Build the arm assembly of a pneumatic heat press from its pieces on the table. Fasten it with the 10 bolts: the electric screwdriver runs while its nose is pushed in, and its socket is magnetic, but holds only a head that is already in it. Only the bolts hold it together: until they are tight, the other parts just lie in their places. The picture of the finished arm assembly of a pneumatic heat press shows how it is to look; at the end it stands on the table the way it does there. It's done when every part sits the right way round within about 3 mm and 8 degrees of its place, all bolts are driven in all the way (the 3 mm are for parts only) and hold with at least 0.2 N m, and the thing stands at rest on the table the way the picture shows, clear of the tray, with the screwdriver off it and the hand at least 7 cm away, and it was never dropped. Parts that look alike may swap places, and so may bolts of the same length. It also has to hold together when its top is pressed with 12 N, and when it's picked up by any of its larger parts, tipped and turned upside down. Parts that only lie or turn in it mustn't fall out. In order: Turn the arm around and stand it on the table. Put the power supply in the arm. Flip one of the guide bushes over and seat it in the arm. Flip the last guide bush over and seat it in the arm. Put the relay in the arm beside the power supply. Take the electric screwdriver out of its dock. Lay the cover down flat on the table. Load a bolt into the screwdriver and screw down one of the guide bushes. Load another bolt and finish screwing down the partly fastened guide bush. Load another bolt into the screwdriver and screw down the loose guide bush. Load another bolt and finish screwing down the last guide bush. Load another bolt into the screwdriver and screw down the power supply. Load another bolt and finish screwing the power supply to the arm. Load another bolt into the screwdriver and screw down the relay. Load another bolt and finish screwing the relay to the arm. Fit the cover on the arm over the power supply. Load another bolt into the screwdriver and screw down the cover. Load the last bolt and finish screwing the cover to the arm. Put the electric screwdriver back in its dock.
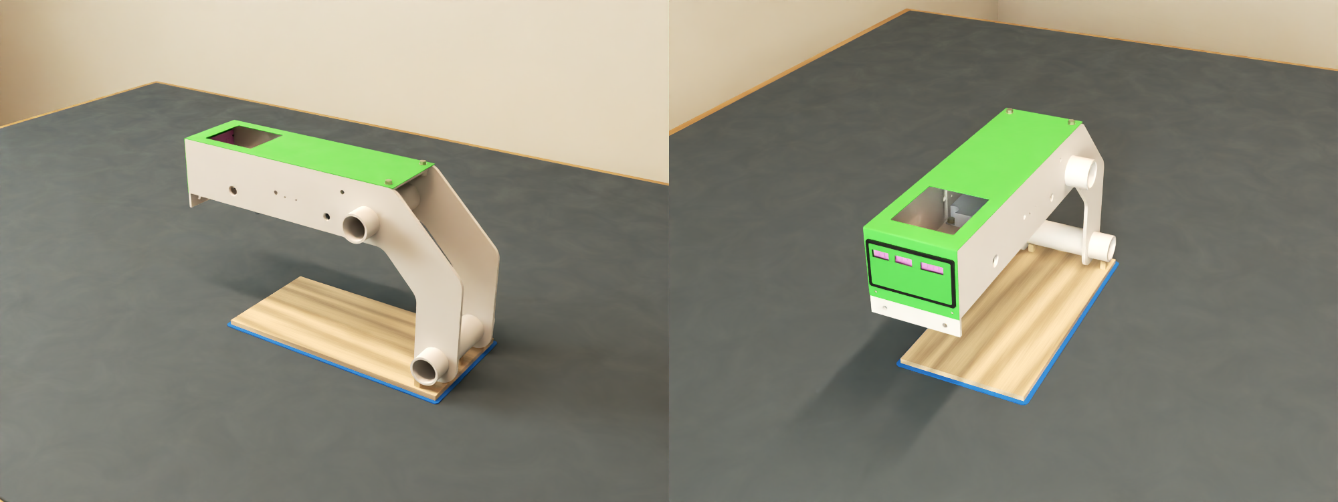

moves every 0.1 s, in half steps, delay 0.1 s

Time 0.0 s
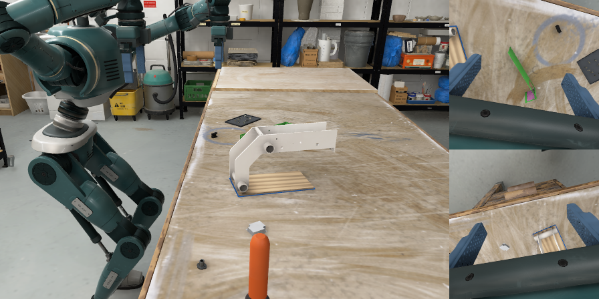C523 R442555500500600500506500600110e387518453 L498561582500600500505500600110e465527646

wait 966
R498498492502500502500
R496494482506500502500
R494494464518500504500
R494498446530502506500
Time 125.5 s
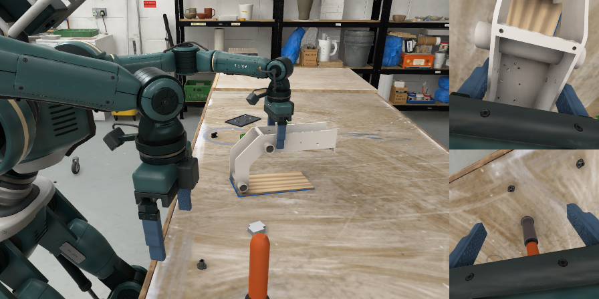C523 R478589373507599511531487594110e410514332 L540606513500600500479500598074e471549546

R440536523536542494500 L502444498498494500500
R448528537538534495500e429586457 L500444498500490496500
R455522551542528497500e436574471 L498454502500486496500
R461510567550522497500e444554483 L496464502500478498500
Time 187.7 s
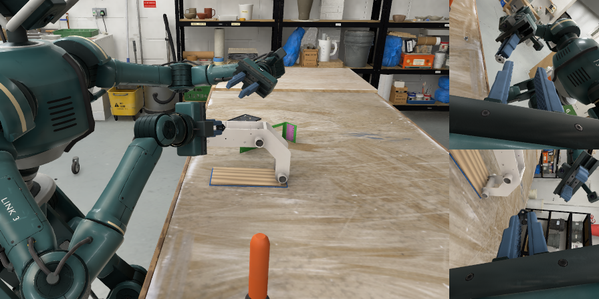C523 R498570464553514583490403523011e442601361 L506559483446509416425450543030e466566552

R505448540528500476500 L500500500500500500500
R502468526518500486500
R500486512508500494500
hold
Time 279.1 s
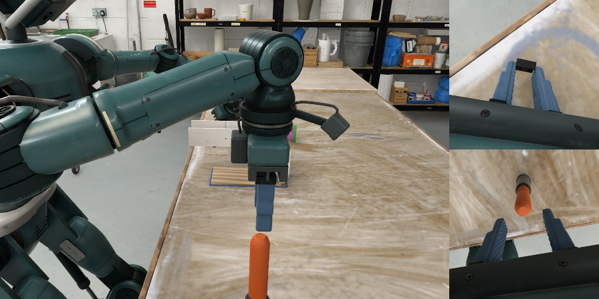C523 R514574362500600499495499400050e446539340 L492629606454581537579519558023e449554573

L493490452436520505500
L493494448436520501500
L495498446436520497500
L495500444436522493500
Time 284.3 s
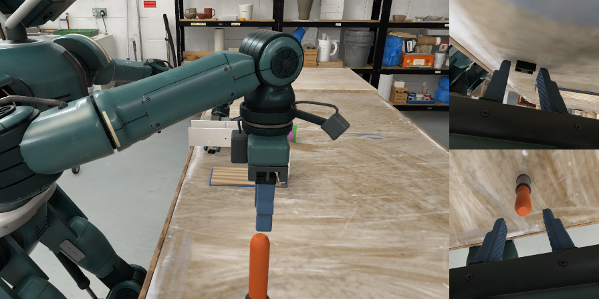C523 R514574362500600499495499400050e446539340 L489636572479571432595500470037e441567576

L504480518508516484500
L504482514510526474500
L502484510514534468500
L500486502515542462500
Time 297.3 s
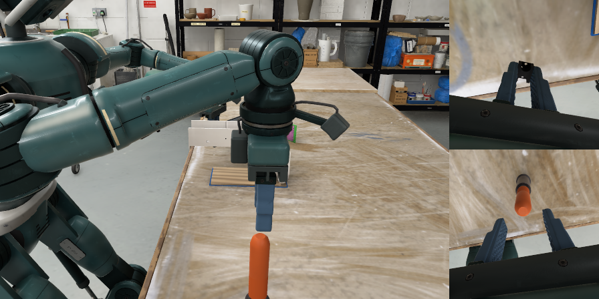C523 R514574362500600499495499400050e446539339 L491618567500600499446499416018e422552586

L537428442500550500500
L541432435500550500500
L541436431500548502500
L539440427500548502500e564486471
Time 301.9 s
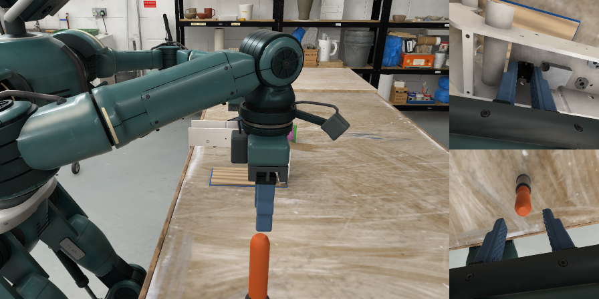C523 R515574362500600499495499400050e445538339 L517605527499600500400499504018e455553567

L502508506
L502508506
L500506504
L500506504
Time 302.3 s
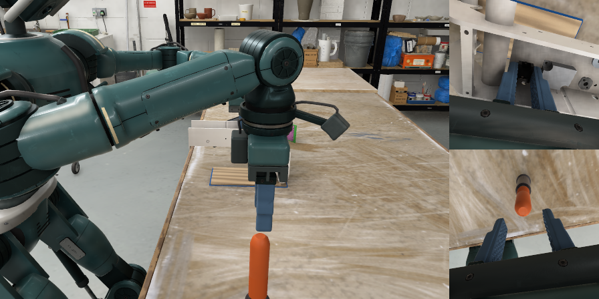C523 R515574362500600499495499400050e445538339 L518607528499600500400499504018e455553568

L500508502
L500508502
L500508500
L500506500
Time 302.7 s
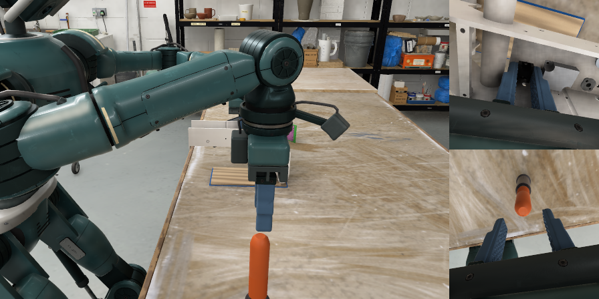C523 R514574362500600499495499400050e445538339 L518608528499600500400499504018e455554568

L500506500
hold
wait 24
L500506500500500500514
L500506500500500500503
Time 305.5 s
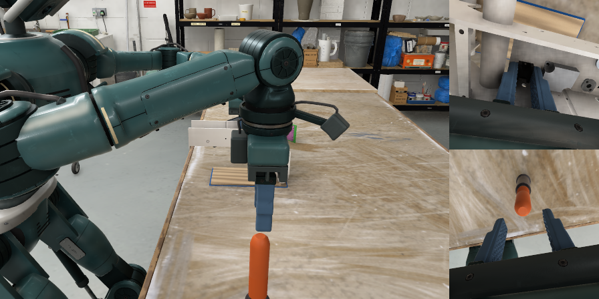C523 R514574362500600499495499400050e445538339 L518609528499600500400499504019e455554568

L500504500
hold
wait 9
L498504498
L498504492
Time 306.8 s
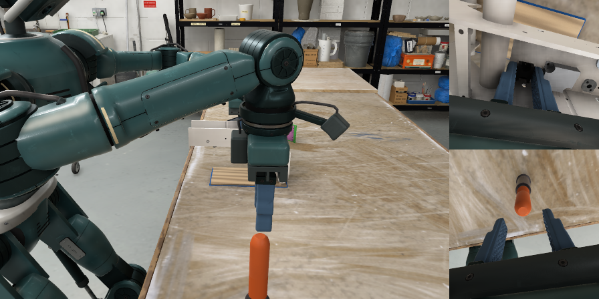C523 R514574362500600499495499400050e445538339 L518609528500600500400500504021e455554568

L498504482
L498504472
L500496474
L502482480
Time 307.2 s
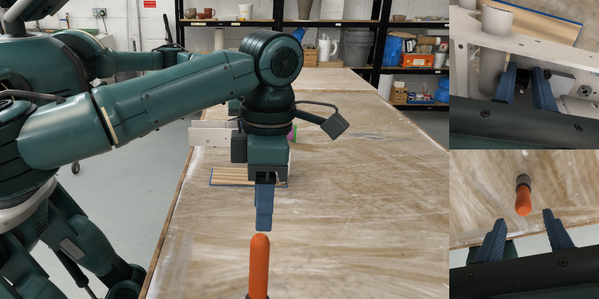C523 R514574362500600499495499400050e445538339 L517609524499600500400499504021e456554566

L502470490
L500468498
L500476500
hold
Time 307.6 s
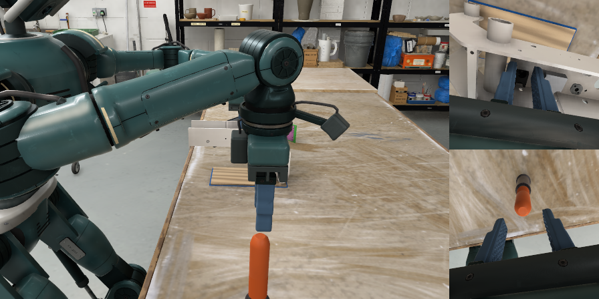C523 R514574362500600499495499400050e445538339 L517603523499600500400499504021e457552565

hold
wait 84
R500502500 L500498500
R500506502 L500492500
R498514502 L500484500
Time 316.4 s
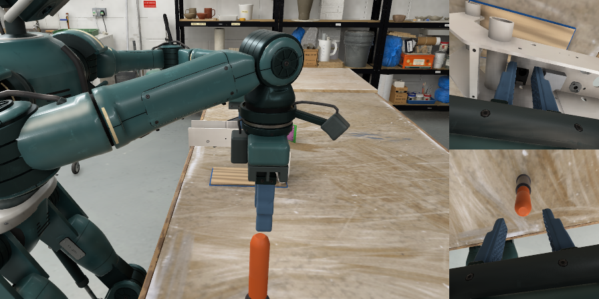C523 R515574362500600499495499400050e445538339 L517602523499600500400499504021e457552565

R498520500 L500474500
R500528500 L500468500
R502536502 L500466500
R500546502 L500474500
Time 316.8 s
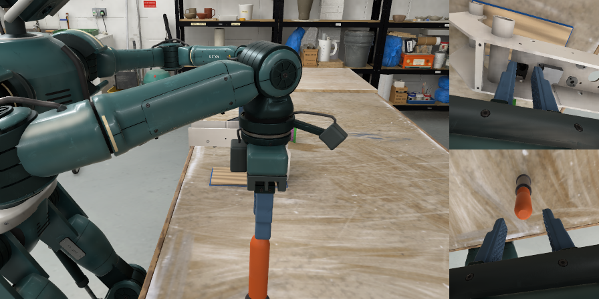C523 R514579363500600499495499400050e445540338 L517597523499600500400499504021e458550565

R496552500 L500482500
R496556500 L500490500
R500558500 L500496500
R502556500
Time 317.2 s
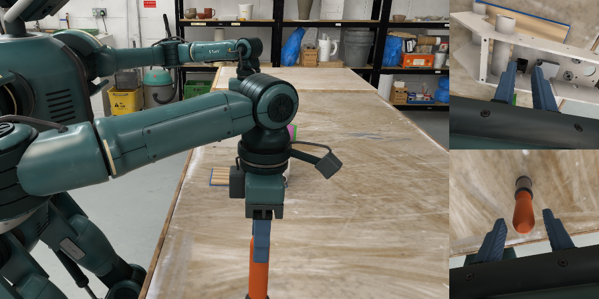C523 R514590363500600499495499400050e444545337 L517593523499600500400499504021e458549565

R502548500
R500536500
R498528500500500500460 L500500500
R500518500500500500460
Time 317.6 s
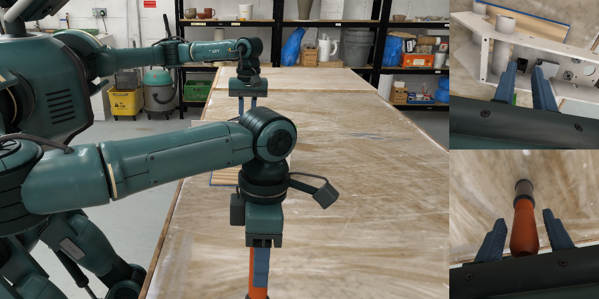C523 R514600363499600499495499400049e444548337 L517593523499600500400499504021e458549565

R500510500500500500460
R500504500500500500465
hold
hold
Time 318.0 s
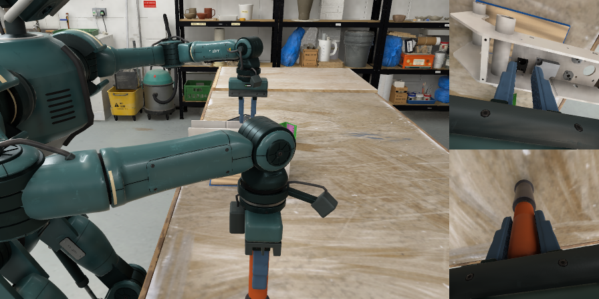C523 R514602363500600499495499400029e444549337 L517593523499600500400499504021e458549565

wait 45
R500500500
R500494500
R500482500
R500462502
R500444504
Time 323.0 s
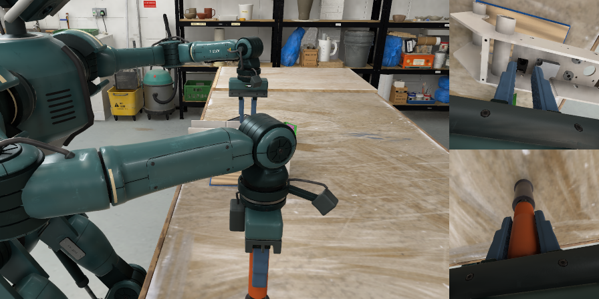C523 R514598363499600499495499400029e444547337 L517593523499600500400499504021e458549565

R502432502
R502426500
R500424500
R498424500
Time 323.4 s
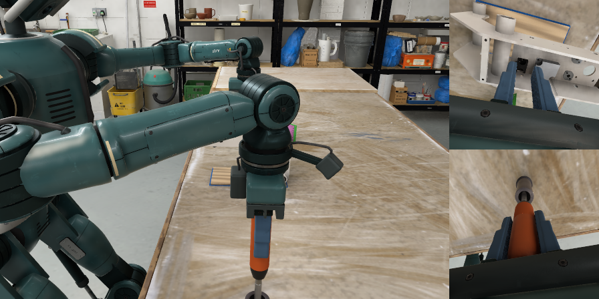C523 R514583363499600499495499400029e445542338 L517593523499600500400499504021e458549565

R500432498
R500440498
R500456500
R500472500
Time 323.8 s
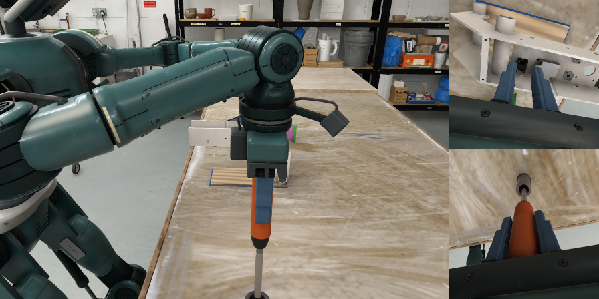C523 R514571363499600499495499400029e446537340 L517593523499600500400499504021e458549565

R500488500
hold
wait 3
B500501500
B500504500
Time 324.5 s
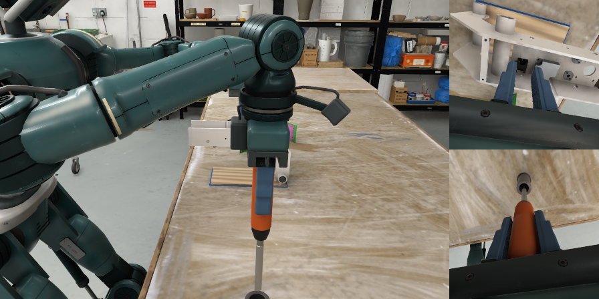C523 R514570363499600499495499400029e446537340 L517593523499600500400499504021e458549565

L500500500 B500507500
B500511501
B500514501
B500517501
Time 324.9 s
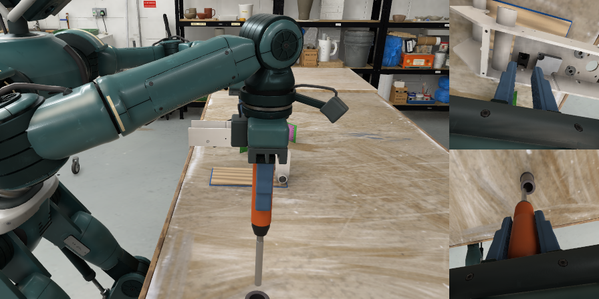C523 R515570367499600499495499400029e447537344 L518593527499600500400499504021e458549569

B500520500
B500523500
B500526501
B500528501
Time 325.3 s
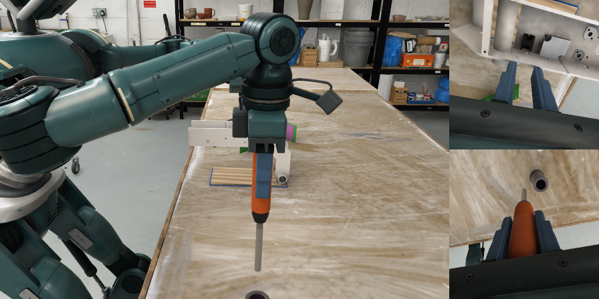C523 R515570377499600499495499400029e447537354 L518593537499600500400499503021e458549579

B500530501
B499532501
B499535501
B500536501
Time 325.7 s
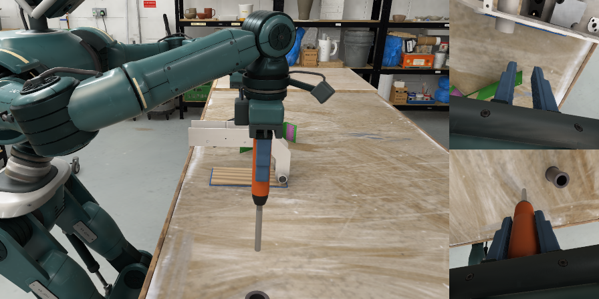C523 R516570391499600499495499400029e448537368 L518593551499600500400499503021e459549593

B500537501
B500538501
B500539501
B500540502
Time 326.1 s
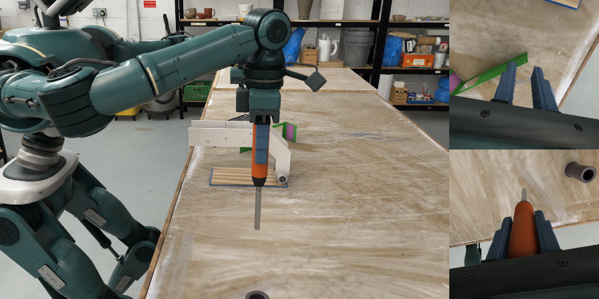C523 R517570407499600499495499400029e450537384 L519593567499600500400499503021e459549609

B500540502
B500541501
B499541501
B499539501
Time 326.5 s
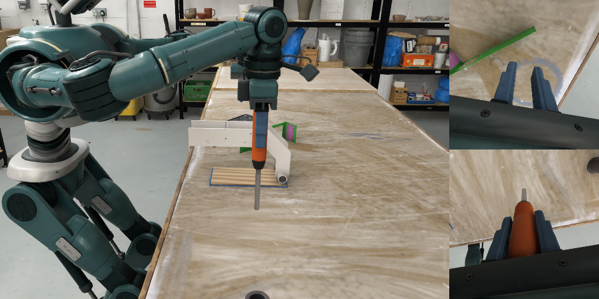C523 R519570425499600499496499400029e451537402 L520593585499600500400499502021e459549627

B500538501
B500538501
B500537501
B500535501
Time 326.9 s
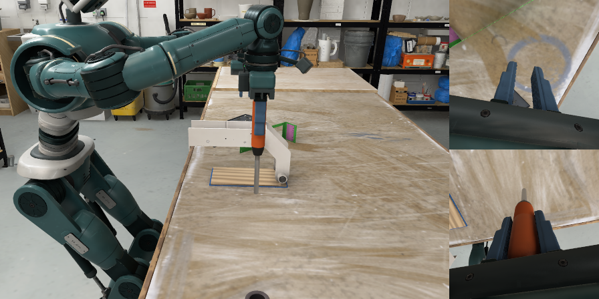C523 R520570442499600499496499400029e452537418 L520593602499600500400499502021e460549643

B500533501
B500531501
B500529501
B500526501
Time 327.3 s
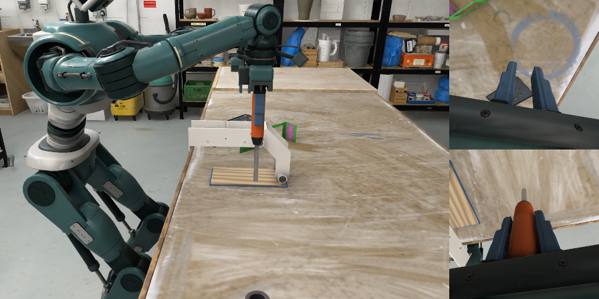C523 R520570456499600499497499400029e453537431 L521593615499600500400499502021e460549657

B499524501
B499521501
B500518501
B500514500
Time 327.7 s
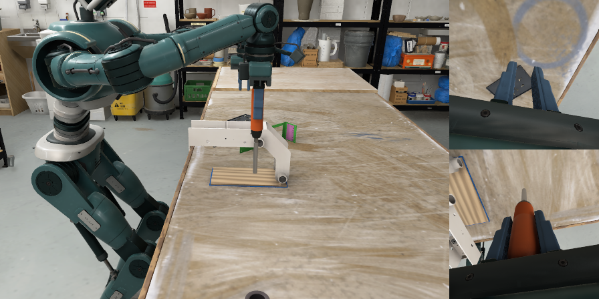C523 R521570465499600499497499400029e453537441 L520593625499600500400499502021e460549666

B500512500
B500509500
B500505501
hold
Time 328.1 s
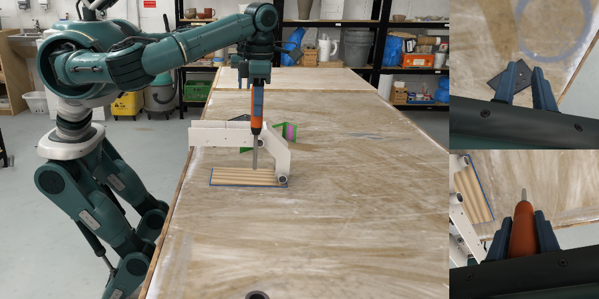C523 R521570469499600499497499400029e454537445 L521593629499600500400499501021e460549670

hold
hold
hold
hold
hold
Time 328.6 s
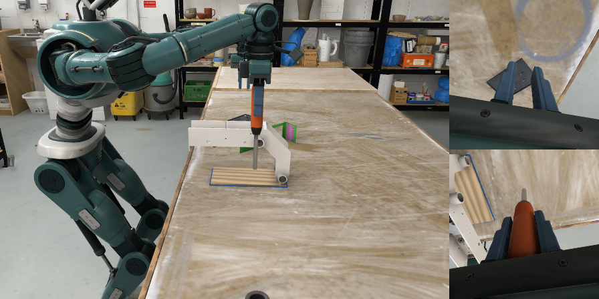C523 R521570469499600499497499400029e454537445 L520593629499600500400499501021e460549670

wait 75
L500500500500498500500
L502502498498492500500
L508504496496480498506
L514506494494466496500
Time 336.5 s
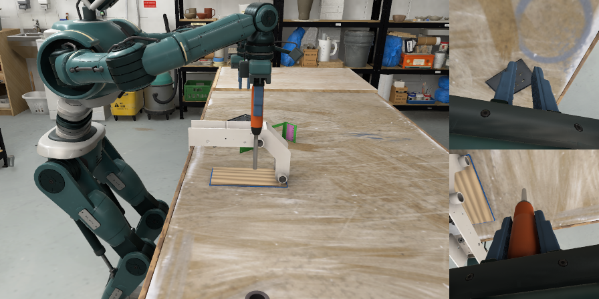C523 R521570469499600499497499400029e454537445 L521594628500600499400500494023e460549670

L518508492492452496500
L522512490490440496497
L526512490488434496500
L526512490486432498500
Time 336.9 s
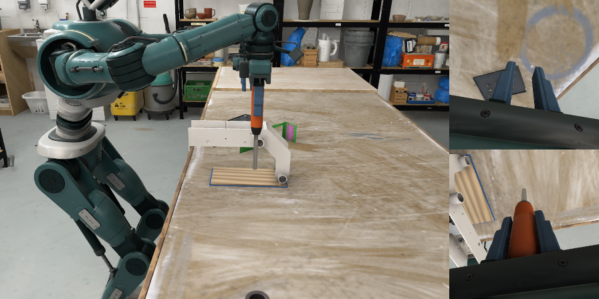C523 R521570469499600499497499400029e454537445 L525596626504600493411501455024e461551669

L526512490484432498500
L528510488484430500500
L528510488484432502500
L526510488482432502500
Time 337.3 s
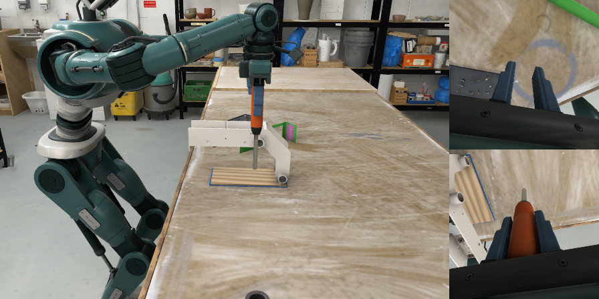C523 R521570469499600499497499400029e454537445 L531598623510598485443493418024e461553668

L526510488480432502500
L528510490480432504500
L528510490480434508500
L526510488478434508500
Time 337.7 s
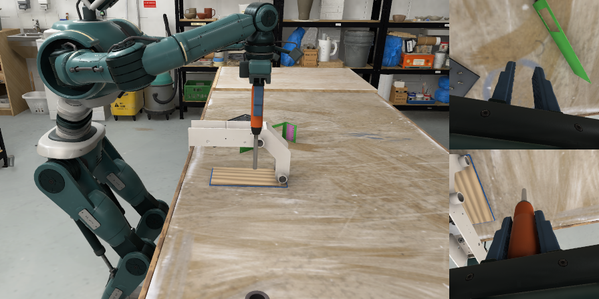C523 R521570469499600499497499400029e454537445 L537600620516596477490479403024e462556667

L526510488476434508500
L526510490476434510500
L526512490476436512500
L526514488474436512500e504506494
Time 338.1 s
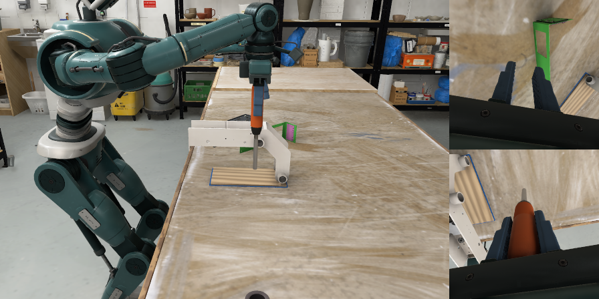C523 R521570469499600499497499400029e454537445 L543603617522593470537463415024e463559665

L524512488472438514500
L524512488472438516500
L526512488472438516500
L528510488470438518500
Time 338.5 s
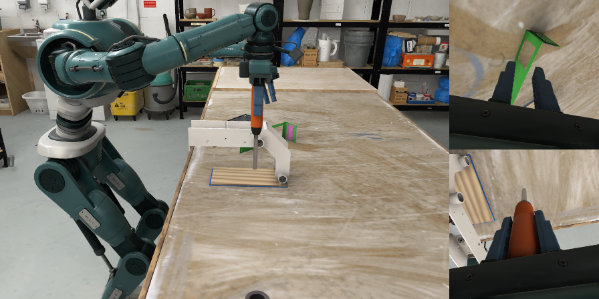C523 R521570469499600499497499400029e454536445 L549605614528588462574455449024e464561664

L526512488470440518500
L524514488470442520500
L524514486468442522500
L524514486466442522500
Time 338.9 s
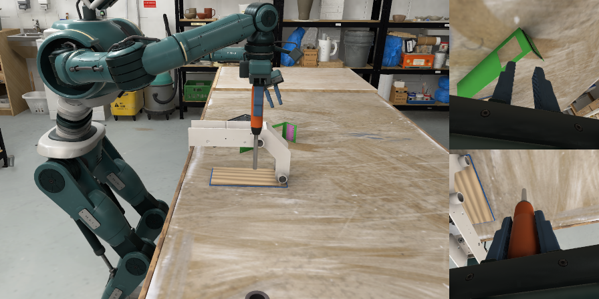C523 R521570469499600499497499400029e454536445 L555607612533583456592462496024e465564661

L522514486466442522500
L520514486466444524500
L518514486466446526500
L516514486468454522500
